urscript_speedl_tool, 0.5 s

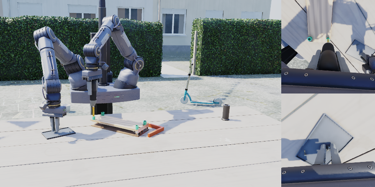R -427 513 1321, 0 100 0, -98 0 21, 12. L -254 343 1450, 1 100 0, -52 0 -85, 36. Base. Camera 538, 0 23 97, 100 -2 0

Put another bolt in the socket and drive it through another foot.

speedl(in_tool([-0.026, -0.004, 0.001, 0.00, 0.00, 0.63]), a=5) # right
rq_move(232) # right
speedl(in_tool([0.000, 0.000, 0.000, 0.00, 0.00, 0.00]), a=5) # left
rq_move(210) # left
set_base([0.000, 0.000, 0.000])
